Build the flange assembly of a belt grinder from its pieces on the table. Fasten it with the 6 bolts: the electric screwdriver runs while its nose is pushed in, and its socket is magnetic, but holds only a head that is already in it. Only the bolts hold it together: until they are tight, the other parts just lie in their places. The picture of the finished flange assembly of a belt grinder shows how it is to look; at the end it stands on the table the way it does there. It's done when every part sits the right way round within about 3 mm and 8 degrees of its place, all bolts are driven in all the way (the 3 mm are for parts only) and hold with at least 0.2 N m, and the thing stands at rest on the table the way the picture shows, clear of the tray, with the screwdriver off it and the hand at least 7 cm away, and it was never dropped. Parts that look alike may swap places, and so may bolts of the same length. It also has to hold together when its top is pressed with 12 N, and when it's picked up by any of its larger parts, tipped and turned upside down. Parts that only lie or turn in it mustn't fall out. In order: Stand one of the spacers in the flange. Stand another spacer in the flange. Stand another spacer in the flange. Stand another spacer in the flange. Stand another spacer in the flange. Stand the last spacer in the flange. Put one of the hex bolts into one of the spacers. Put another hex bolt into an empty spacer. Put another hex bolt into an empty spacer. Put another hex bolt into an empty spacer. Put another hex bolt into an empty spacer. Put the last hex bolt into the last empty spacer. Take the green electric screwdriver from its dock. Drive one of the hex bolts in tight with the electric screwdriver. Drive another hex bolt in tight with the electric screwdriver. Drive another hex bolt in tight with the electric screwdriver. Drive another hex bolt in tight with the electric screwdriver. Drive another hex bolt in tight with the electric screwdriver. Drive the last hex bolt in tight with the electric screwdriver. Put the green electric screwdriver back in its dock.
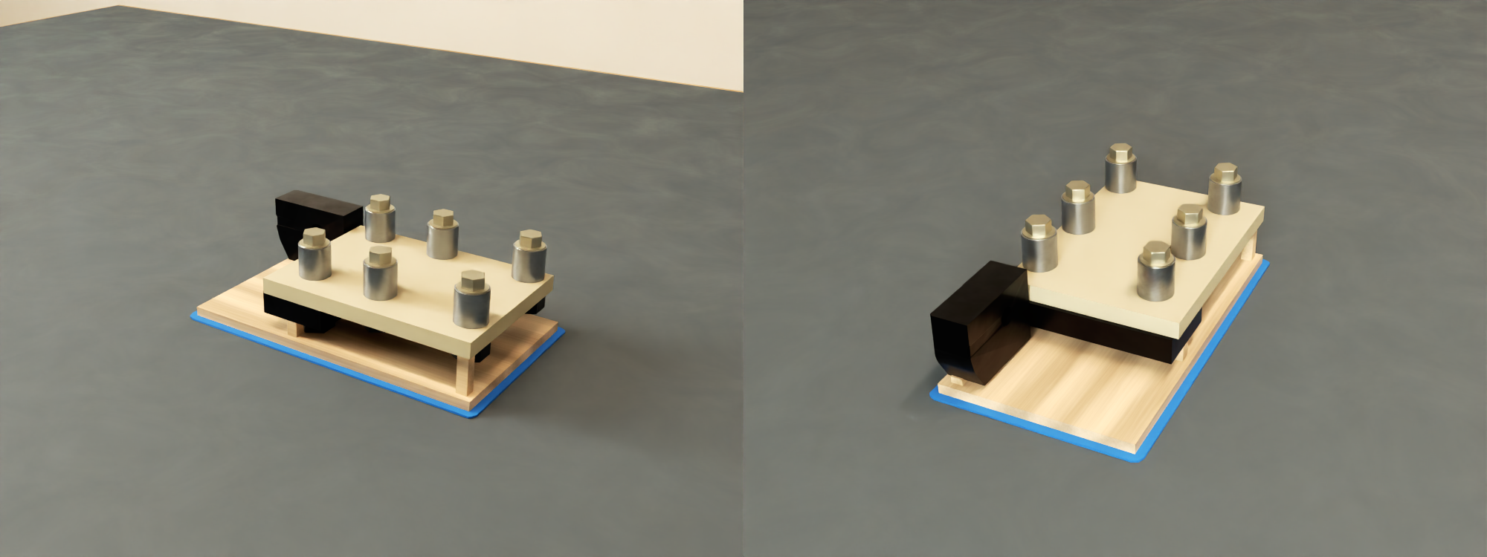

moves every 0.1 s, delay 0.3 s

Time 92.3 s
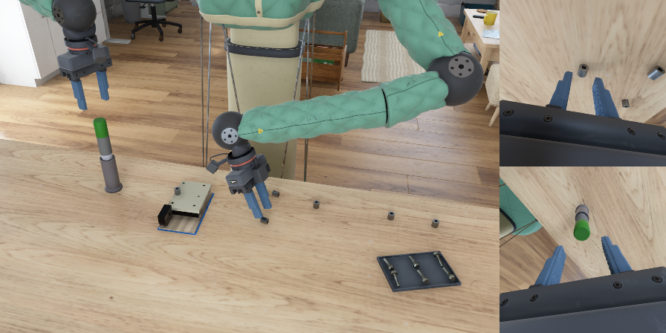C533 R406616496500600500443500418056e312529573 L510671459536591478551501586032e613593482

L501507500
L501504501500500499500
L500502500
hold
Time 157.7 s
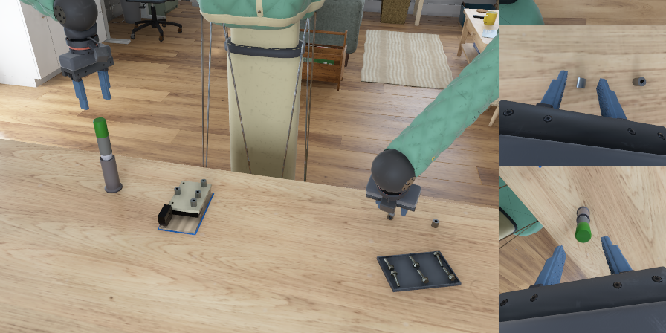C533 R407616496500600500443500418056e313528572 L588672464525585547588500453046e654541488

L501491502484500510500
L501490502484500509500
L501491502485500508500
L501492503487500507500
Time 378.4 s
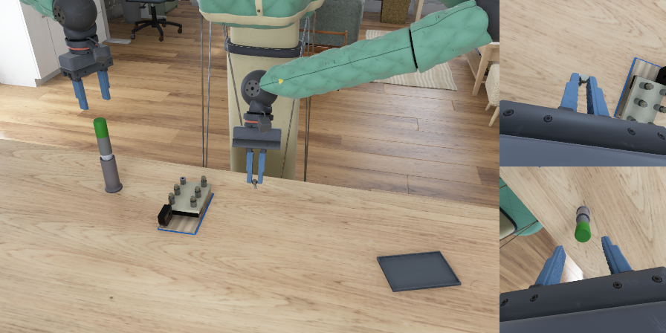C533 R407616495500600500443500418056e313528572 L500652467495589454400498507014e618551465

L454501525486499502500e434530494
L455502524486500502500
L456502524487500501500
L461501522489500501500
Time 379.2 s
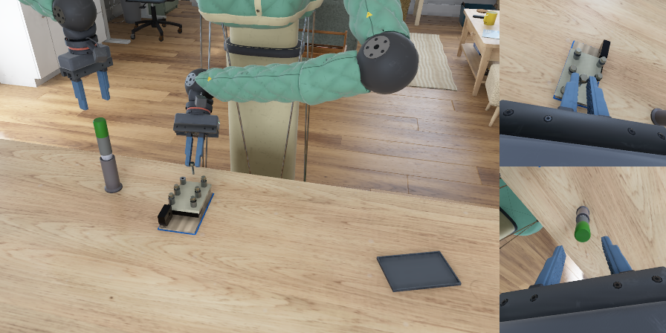C533 R407616495500600500443500418056e313528572 L462654486492566425400497508014e568576460

L501499501
hold
hold
hold
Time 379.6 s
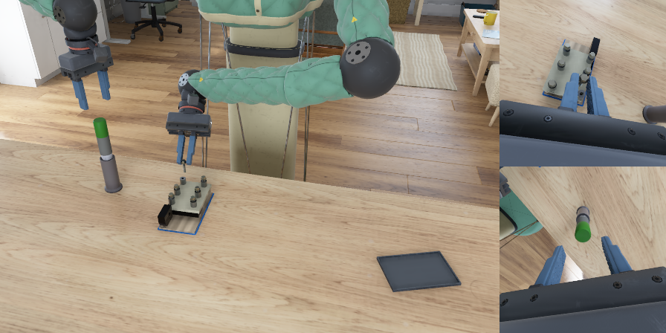C533 R407616496500600500443500418056e313528571 L458655488492563423400496508014e561579461

hold
hold
hold
hold
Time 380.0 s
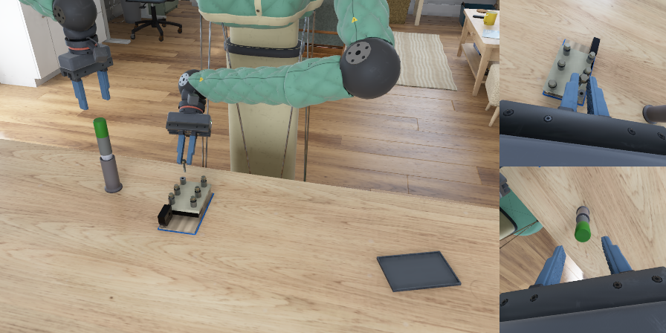C533 R407616496500600500443500418056e313528572 L458654488492563423400496508014e561579461

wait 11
L500500501
L499503502
L498506503
L496509505
L495510506
L497509505
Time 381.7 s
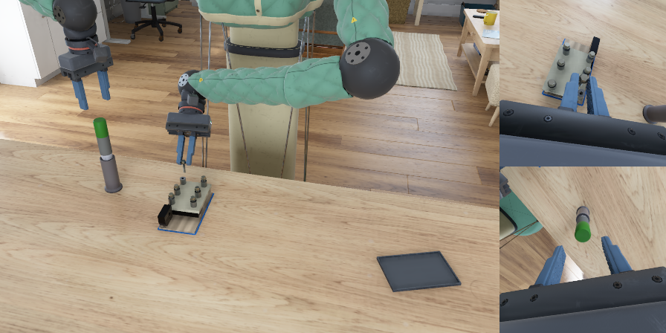C533 R407616496500600500443500418056e313528572 L458655488492563423400496508014e560579462

L499506503
L501503501
L501501501
L501500501
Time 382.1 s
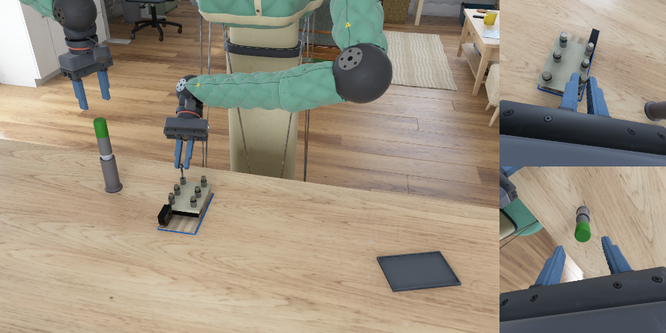C533 R407616496500600500443500418056e313528572 L456659490492563423400496508014e558582463

hold
L500499501
L500498500
L500499499
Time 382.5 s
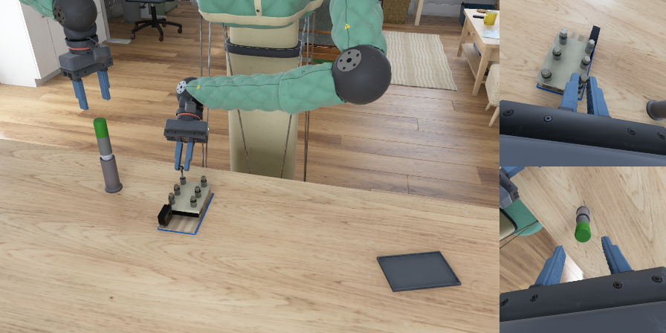C533 R407616495500600500443500418056e313528571 L456661490492563423400496508014e558583464

L502499499
L503500501
L503500502
L501499503
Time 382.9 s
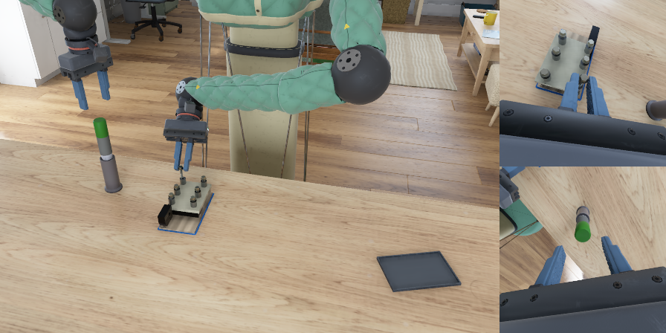C533 R407616496500600500443500418056e313528572 L455661490492563423400496508014e558583464

hold
L499499501
L499500500
L500500499
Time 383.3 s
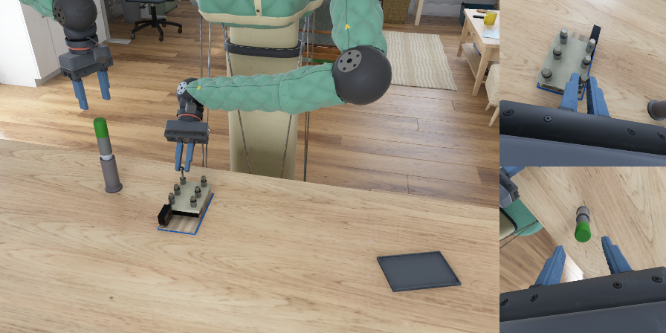C533 R407616496500600500443500418056e313528572 L456661490491563423400496508014e558583464

hold
L502499501
L502500502
hold
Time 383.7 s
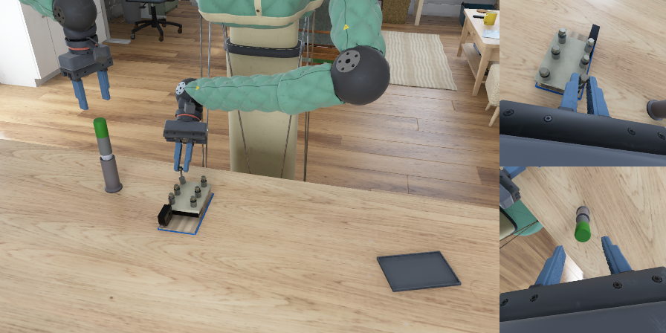C533 R407616496500600500443500418056e313528572 L455661490492563423400496508014e557584464

hold
L501498501
hold
hold
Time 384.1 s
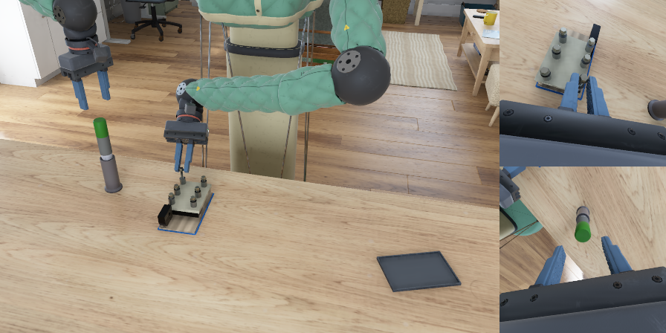C533 R407616496500600500443500418056e313528571 L456662490492563423400496508014e558584464

L502500501
L502501501
L502503501
L502504501e498499500
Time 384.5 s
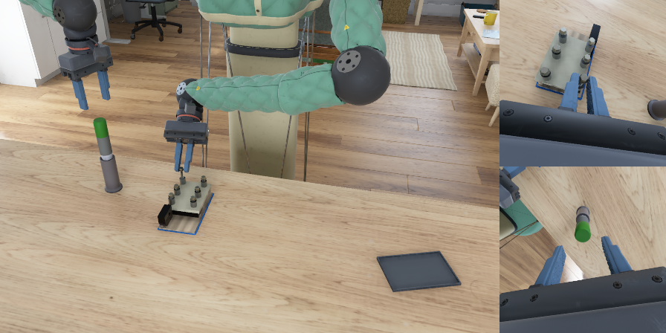C533 R407616496500600500443500418056e313528572 L456662490492563423400496508014e558584464

L502504501
L502504500
L502504501
L501503501
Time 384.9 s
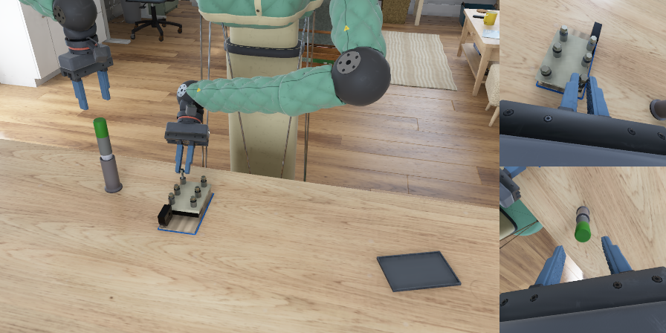C533 R407616496500600500443500418056e313528572 L456663490492563423400496508014e558584464

L501502501
hold
hold
hold
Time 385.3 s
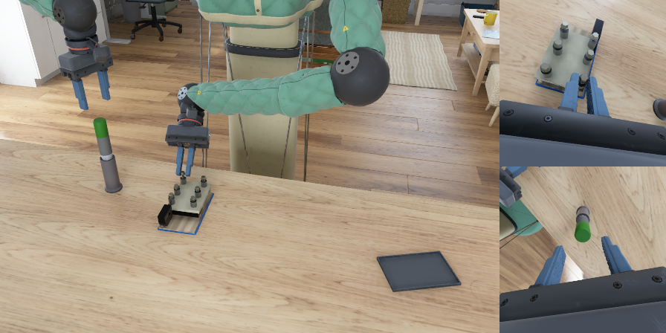C533 R407616496500600500443500418056e313528571 L456665490491563423400496508014e557585465

hold
hold
L501499501499500501500
hold
hold
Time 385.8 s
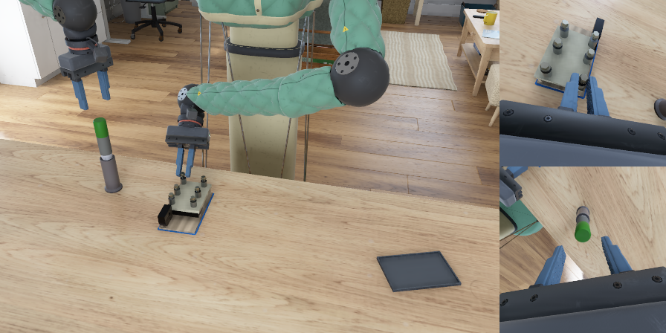C533 R407616496500600500443500418056e313528571 L456666490492563423400496508014e557585465

hold
hold
hold
hold
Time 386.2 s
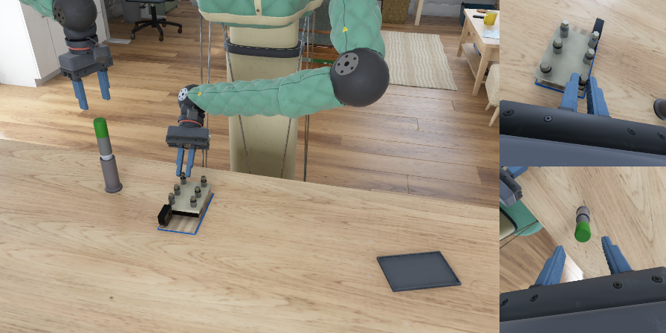C533 R407616496500600500443500418056e313528571 L456666490491562422400496508014e557585465

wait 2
R501500501 L501498501500500500514
R501504501 L501498501500500500508
R501511501 L501497501
R501521501 L501494503
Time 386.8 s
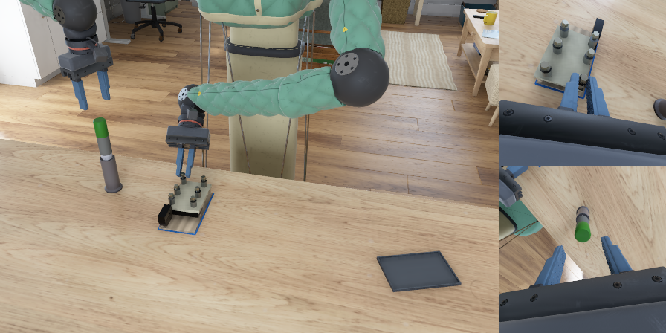C533 R407616496500600500443500418056e313528571 L456666490491562422400496508014e557585465

R501528502 L503489504501500500500
R501533502 L507483503502500500500
R501535502 L514476500503500499500
R502533501e505513490 L523470495506500499500
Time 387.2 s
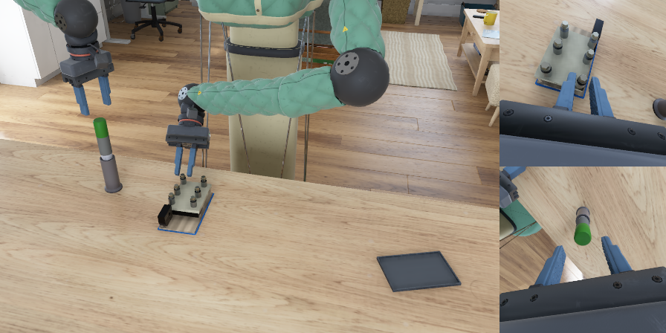C533 R407621496500600500443501418056e313530571 L456665491491562422400496508022e557585465

R502529500 L531467490509500499500
R501524500 L539464485511500499500
R500518500 L542466481512500499500e557460489
R500510500 L544471480512500498500
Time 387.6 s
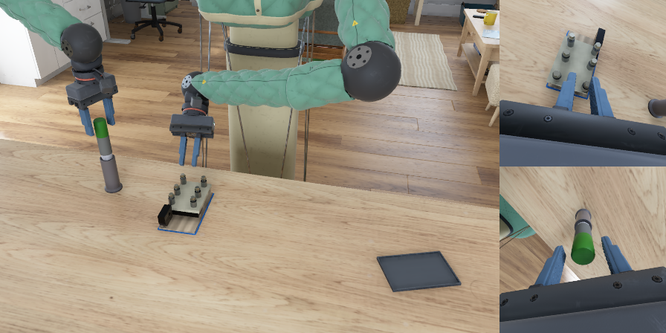C533 R407635496500600501443501418056e315536569 L461656491492566425400496508022e564580462

R501505501500500500460 L546478479513500498500
R501501502500500500460 L550484478514500498500
R501499501500500500460 L551489478515500498500
R500499501499500500468 L551491476515500498500
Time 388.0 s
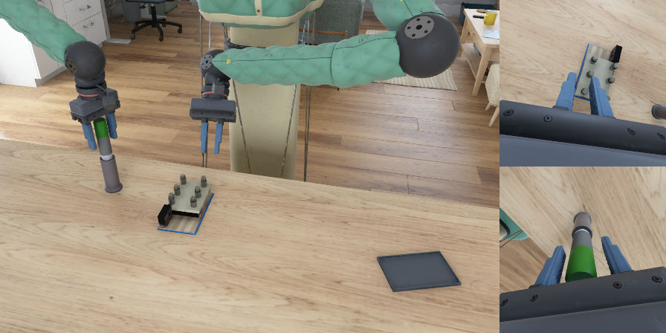C533 R407644495500600500443500418056e316540567 L478643484493578437400497508022e587565458

L549493476515501498500
L552495476515501498500e556466522
L554495476516500498500
L553496478516500498500
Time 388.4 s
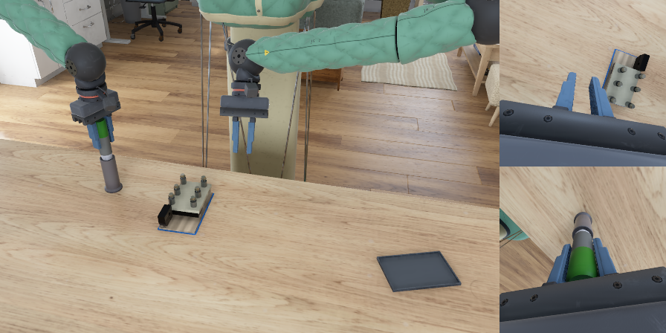C533 R407644496500600500443500418032e316540568 L498637474495589455400498507022e616550464

L550497478515500498500
L548500481515500498500
L542501483513500498500
L536501485510500498500
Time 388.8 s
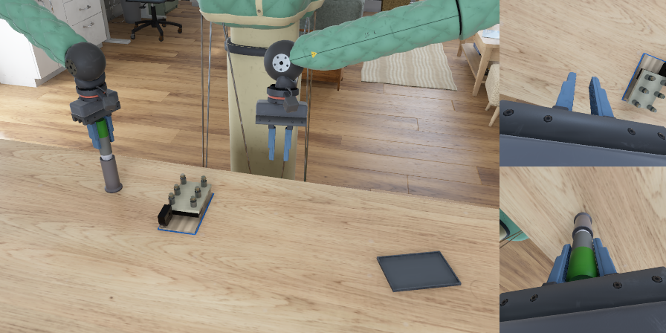C533 R407644496501600500443500418032e316540568 L520635464497597476400499507022e639537474

L526500488507500498500e508493506
L514500494504500499500
L506499498502500499500
hold
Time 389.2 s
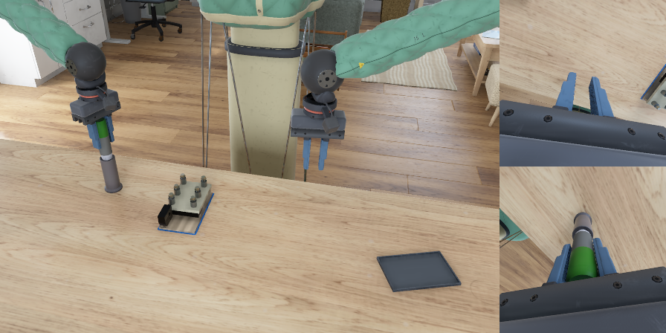C533 R407644496500600500443500418032e316540568 L538636457499600494400499507022e652532484

L501499501
hold
hold
hold
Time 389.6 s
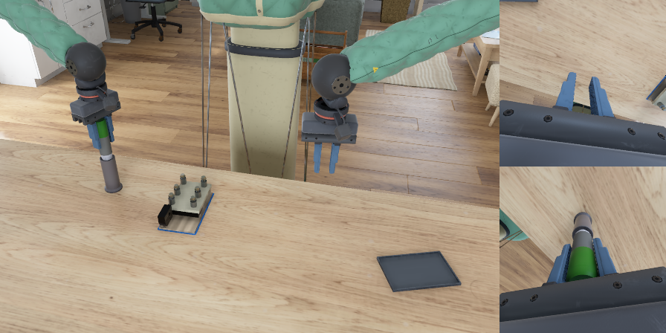C533 R407644496500600500443500418032e316540568 L542636455500600498400500507022e653530485

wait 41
R501498500
R500493500
R500486500500500500500
R500477501e499489498
R500468502
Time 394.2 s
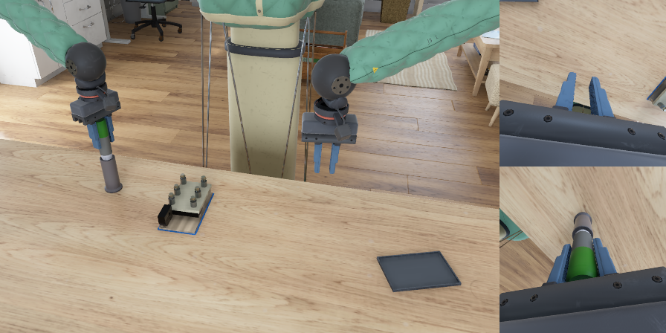C533 R407644496500600500443500418032e316540568 L542636455500600498400500507022e653530485

R500461502
R502458502
R505460501
R511467501e502488490
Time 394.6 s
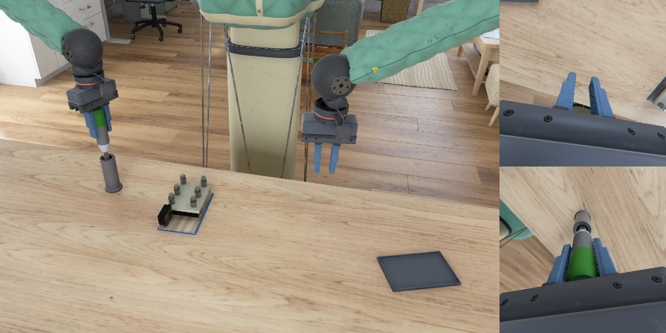C533 R406634496500600500443500418032e315536569 L542636455500600498400500507022e653530485

R523474498
R538481497
R548490495
R554497495e524509445
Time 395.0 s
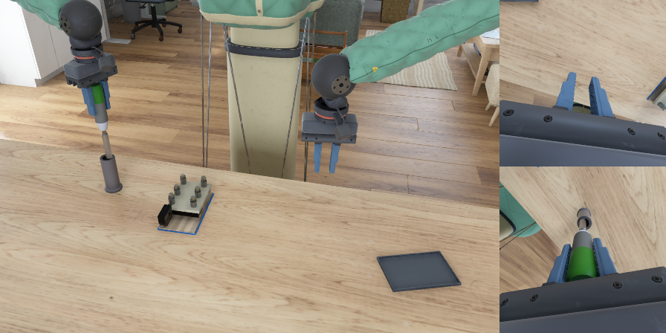C533 R409620496500600500443500418032e313531570 L542636455500600498400500507022e653530485

R555501495 Le496500496
R555504495
R552510496
R544516498
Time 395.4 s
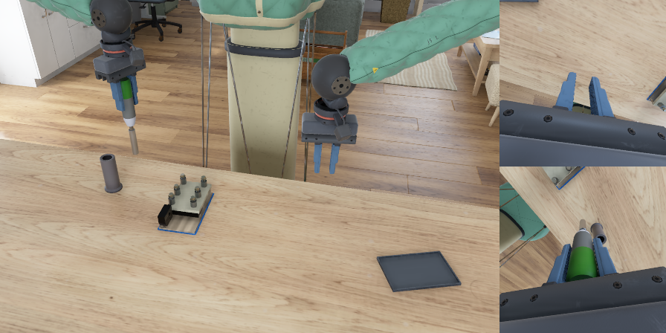C533 R429617494500600500443500418032e320532554 L542636455500600498400500507022e653531485

R533517499
R523515500
R513509501
R505503501
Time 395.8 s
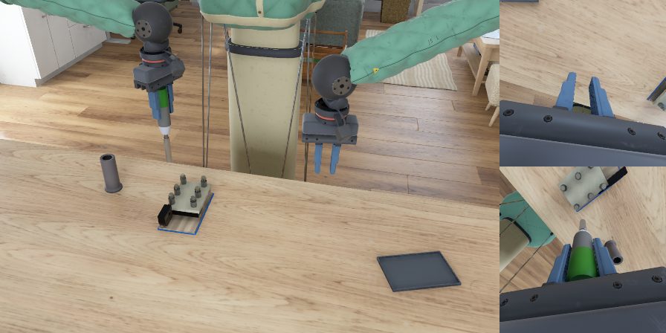C533 R450622492500600501443500418032e333538534 L542636455500600498400500507022e653530485

R501500501
R500499501
hold
hold
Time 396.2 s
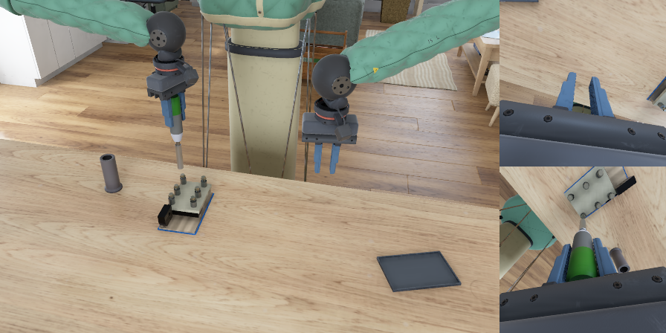C533 R455626492500600500443500418032e338543528 L542636455500600498400500507022e653530485

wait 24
R500498501
R501500498
R501502496
R501503496
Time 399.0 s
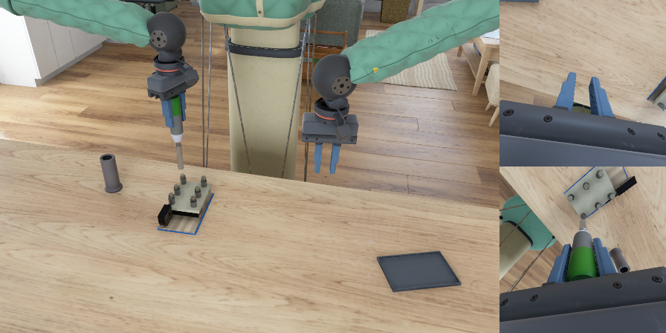C533 R455627491500600500443500418032e338543528 L542636455500600498400500507022e653530485

R501503498
R501502500e505500495
R501501502
R501501502
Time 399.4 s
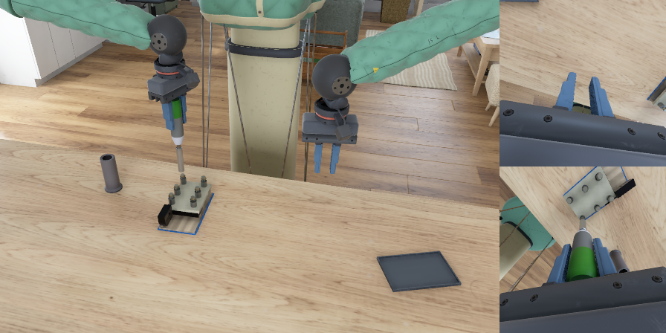C533 R456628490500600500443500418032e339544527 L542636455500600498400500507022e653530485

R500501501
R499500501
R499500501
hold
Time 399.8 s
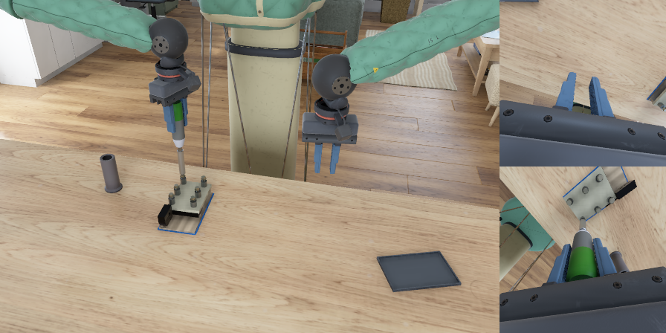C533 R456629490500600500443500418032e340544526 L542636455500600498400500507022e653530485

R500499501
R500500501
hold
hold
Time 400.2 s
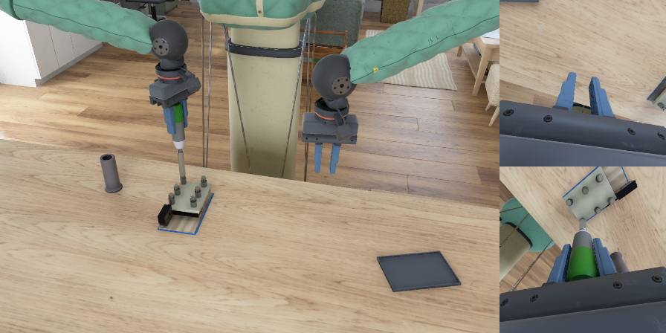C533 R456630489500600500443500418032e340545526 L542636455500600498400500507022e653530485

hold
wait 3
R499500502
hold
hold
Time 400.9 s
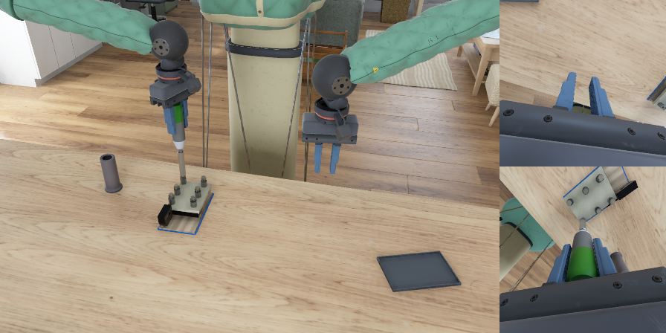C533 R456630489500600501443501418032e340545526 L542636455500600498400500507022e653530485

hold
hold
hold
hold
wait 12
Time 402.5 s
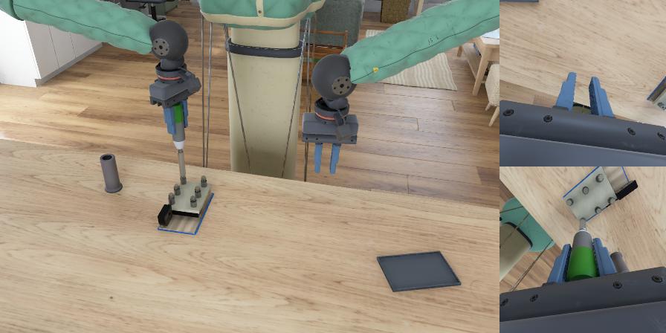C533 R456630489500600500443501418032e340545526 L542636455500600498400500507022e653530485

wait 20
R499498501
R499496501
R498493502
R496490505
R495490507
R495492507
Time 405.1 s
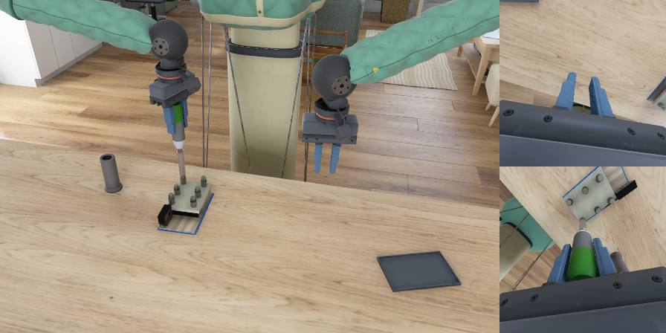C533 R456630489500600500443500418032e340545526 L542636455500600498400500507022e653530485

R496495506
hold
hold
hold
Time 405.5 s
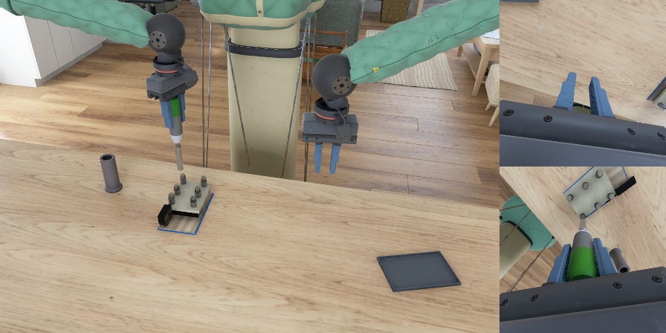C533 R454627491500600500443500418032e338543528 L542636455500600498400500507022e653530485

hold
hold
hold
hold
hold
